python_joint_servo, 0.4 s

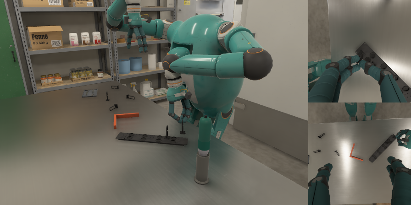R joints 104 38 -47 104 104 -114 3, 371 -27 1130, 0 0 -100, 0 100 0, 126, tips 0 -75 146, 12 74 147, -12 74 147. L joints 64 70 -61 130 -99 94 73, 313 245 860, -13 12 -98, 99 -1 -13, 0, tips 0 7 144, 12 -8 146, -12 -5 145. Torso joints 468. Base. Camera 835 908 1259, -48 -80 -36, -86 52 -2
right.servo_j([1.813, 0.658, -0.828, 1.816, 1.820, -1.995, 0.056])
right.gripper.move(0.126)
right.move_thumb(0.000, -0.075, 0.146)
right.move_index(0.012, 0.074, 0.147)
right.move_middle(-0.012, 0.074, 0.147)
left.servo_j([1.113, 1.216, -1.066, 2.275, -1.729, 1.648, 1.269])
left.gripper.move(0.000)
left.move_thumb(0.000, 0.007, 0.144)
left.move_index(0.012, -0.008, 0.146)
left.move_middle(-0.012, -0.005, 0.145)
torso.move(0.468)
base.move(0.000, 0.000, 0.000)

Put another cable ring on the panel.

left.servo_j([1.090, 1.169, -1.098, 2.250, -1.794, 1.635, 1.283])
left.move_thumb(0.000, 0.005, 0.143)
left.move_index(0.012, -0.006, 0.146)
